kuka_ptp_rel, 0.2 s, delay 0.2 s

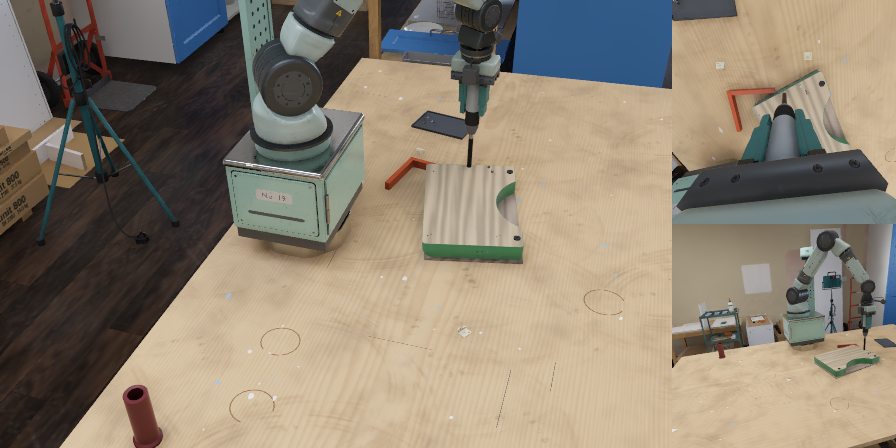R joints -34 33 15 115 -13 32 153, 299 290 956, 0 4 -100, 100 -9 0, 32. Camera 557 -1236 1749, -30 76 -58, 94 34 -5

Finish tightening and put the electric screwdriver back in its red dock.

GRIP(0.0)
